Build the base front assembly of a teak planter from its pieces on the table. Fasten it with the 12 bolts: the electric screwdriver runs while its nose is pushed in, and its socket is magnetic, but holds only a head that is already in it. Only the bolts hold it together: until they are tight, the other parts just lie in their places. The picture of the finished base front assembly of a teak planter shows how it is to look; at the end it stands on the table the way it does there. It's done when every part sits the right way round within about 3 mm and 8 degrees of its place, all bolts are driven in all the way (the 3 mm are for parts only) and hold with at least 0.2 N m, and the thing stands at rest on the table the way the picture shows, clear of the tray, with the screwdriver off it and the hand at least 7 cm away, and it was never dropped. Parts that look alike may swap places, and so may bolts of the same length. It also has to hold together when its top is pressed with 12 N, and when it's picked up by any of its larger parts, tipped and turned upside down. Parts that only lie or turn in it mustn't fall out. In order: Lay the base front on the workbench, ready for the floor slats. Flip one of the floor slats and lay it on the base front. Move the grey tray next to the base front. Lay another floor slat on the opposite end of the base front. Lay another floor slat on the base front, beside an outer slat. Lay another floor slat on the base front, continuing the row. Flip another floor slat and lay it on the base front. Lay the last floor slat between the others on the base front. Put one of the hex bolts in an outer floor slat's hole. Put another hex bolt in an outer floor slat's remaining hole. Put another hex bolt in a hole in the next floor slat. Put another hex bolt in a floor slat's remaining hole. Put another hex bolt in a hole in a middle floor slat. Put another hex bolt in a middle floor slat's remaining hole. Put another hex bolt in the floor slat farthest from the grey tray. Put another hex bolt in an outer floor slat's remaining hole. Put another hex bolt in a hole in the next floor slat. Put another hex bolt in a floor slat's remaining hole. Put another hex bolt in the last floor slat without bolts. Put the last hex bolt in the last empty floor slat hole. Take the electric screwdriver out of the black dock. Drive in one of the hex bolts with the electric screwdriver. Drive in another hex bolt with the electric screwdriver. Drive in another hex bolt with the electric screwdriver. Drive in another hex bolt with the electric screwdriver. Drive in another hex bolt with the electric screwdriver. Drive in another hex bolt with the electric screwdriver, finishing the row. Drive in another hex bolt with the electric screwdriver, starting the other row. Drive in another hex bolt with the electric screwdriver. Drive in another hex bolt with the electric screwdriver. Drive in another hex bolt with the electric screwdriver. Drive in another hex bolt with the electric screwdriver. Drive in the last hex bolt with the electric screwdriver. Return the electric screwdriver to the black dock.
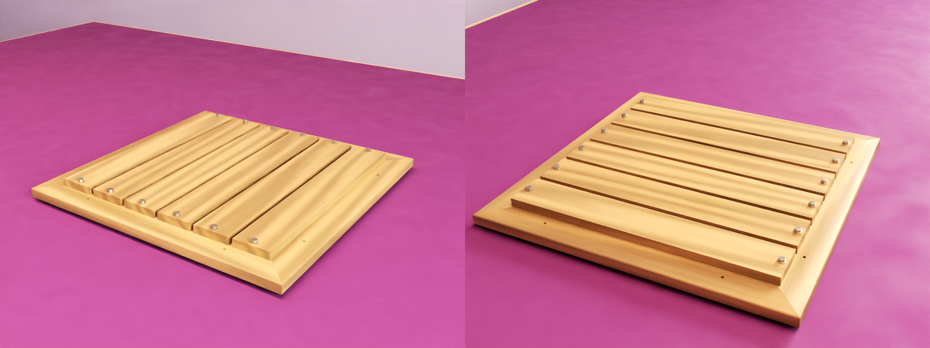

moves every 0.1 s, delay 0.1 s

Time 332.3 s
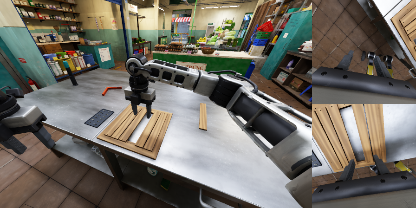C535 R471578336500600500597500478054e541536323 L406571282500600500593500538060e375538220 E478535

hold
hold
hold
hold
hold
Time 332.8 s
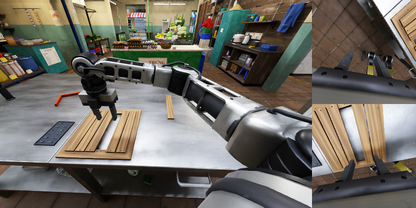C536 R450577328500600500600500497054e521535329 L397571262500600500583500555060e379538196 E467536

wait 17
R501500501500500500504
R504500503
R510500507
R520501514
R531502522
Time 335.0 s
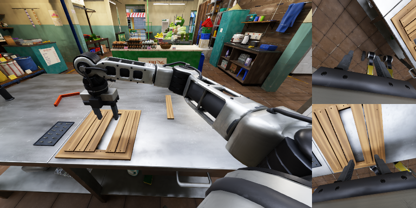C536 R452577329500600500600500497058e523535330 L397571262500600500583500555060e379538196 E467536

R538501527
R541500529
R542500530
R543501531
R543501531
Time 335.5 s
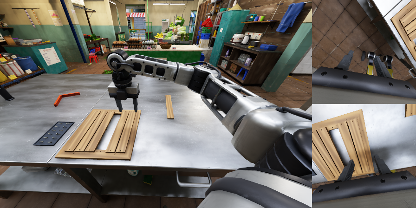C536 R474578345500600500600500497058e546536333 L397571262500600500583500555060e379538196 E467536

R542501531
R542501531
R542501531
R543501530
R543501529
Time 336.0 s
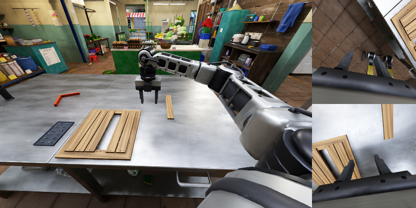C536 R494578360500600500600500497058e560536332 L397571262500600500583500555060e379538196 E467536

R543501530
R541501530
R538501528
R533500525
R522499517
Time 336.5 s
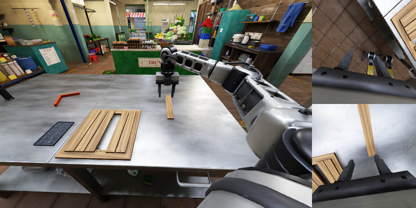C536 R518579377500600500600500497058e571536329 L397571262500600500583500555060e379538196 E467536

R512499509
R505500504
hold
hold
hold
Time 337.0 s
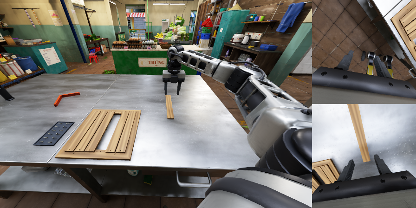C536 R523579381500600500600500497058e572536329 L397571262500600500583500555060e379538196 E467536

R499500499500499500500
hold
R500500500
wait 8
R500503500
R500508500
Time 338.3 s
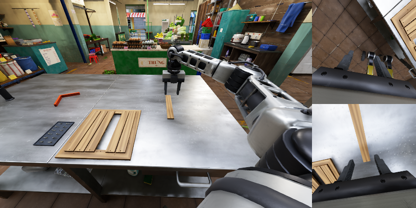C536 R523579381500600500600500498058e572536329 L397571262500600500584500555060e379538196 E467536

R500518500
R500527500
R500534500
R501537499501501500500
R501536499e503508498
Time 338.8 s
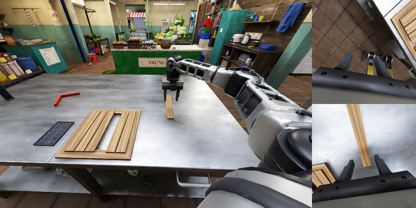C536 R523594381500600501600500498058e573541328 L397571262500600500583500555060e379538196 E467536

R501531499
R500521500
R500512500
R499504500
R500501500
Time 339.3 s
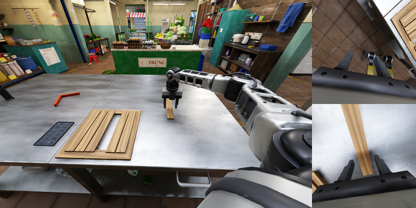C536 R523604380500600501600500497058e573543328 L397571262500600500584500555060e379538196 E467536

hold
R500500500
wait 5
R500501500
hold
R500503500
R499506500
R499509500
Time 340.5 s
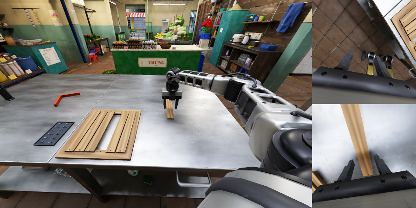C536 R523605380500600501600500497058e573543328 L397571262500600500583500555060e379538196 E467536

R500510500
R500509501
R500507501
R500505500
R500503500
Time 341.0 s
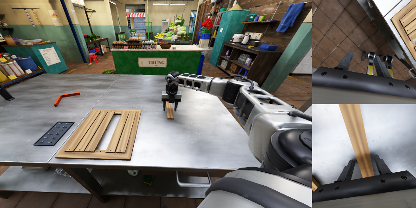C536 R523609381500600501600500497058e572545328 L397571262500600500584500555060e379538196 E467536

R500501500
hold
R500500500500500500460
R500500500500500500460
R500500500500500500460
R500500500500500500490
